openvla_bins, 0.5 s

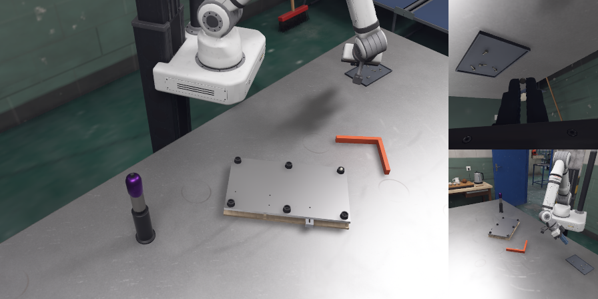R 429 -285 1404, 12 3 99, -98 -16 12, 6. Base. Camera 1651, 0 -71 -71

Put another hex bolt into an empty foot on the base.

81 168 69 79 132 160 14 128 128 128
